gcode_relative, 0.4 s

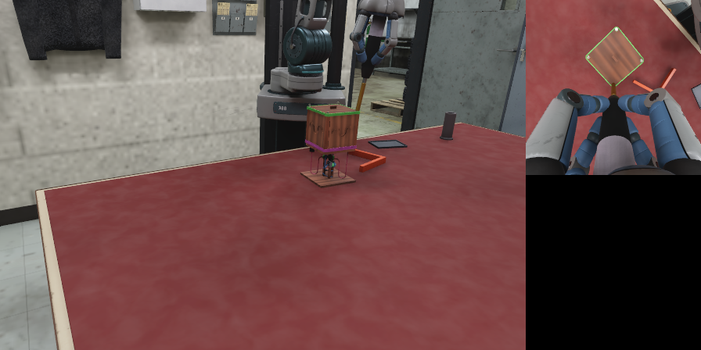R 464 208 1094, -4 -12 -99, -55 83 -8, 25, tips 0 -20 156, 22 0 157, 0 24 157, -22 0 156. Base. Camera 1516 47 1169, -93 -9 -36, -10 99 2

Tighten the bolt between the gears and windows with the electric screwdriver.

G91 G1 X0.0 Y0.0 Z0.0 A0.0 B0.0 C0.0 S10.6
